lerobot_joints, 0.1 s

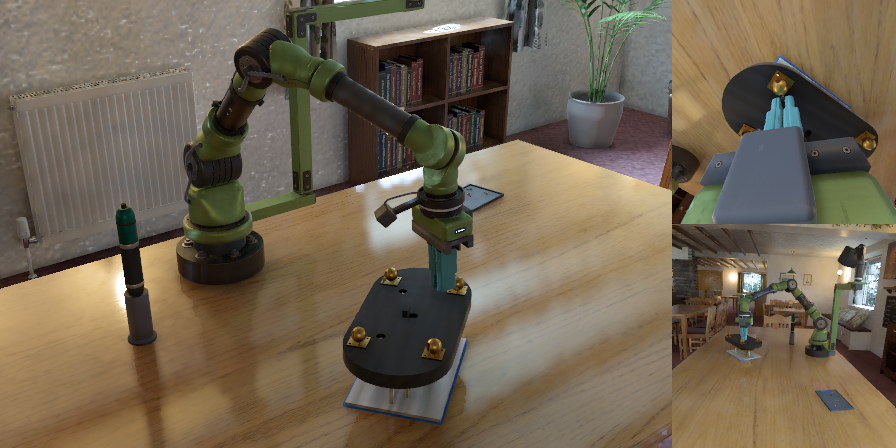R joints 3 38 26 79 -34 76 -78, 481 139 127, 0 8 -100, 99 -16 -1, 6. Camera 1268 -612 718, -74 52 -42, 58 81 -2
{"j1.pos": 2.9, "j2.pos": 38.3, "j3.pos": 26.2, "j4.pos": 79.2, "j5.pos": -34.0, "j6.pos": 76.5, "j7.pos": -78.4, "grip.pos": 6}

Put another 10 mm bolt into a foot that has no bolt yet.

{"j1.pos": 2.7, "j2.pos": 38.7, "j3.pos": 26.2, "j4.pos": 79.4, "j5.pos": -34.0, "j6.pos": 75.9, "j7.pos": -78.4, "grip.pos": 0}
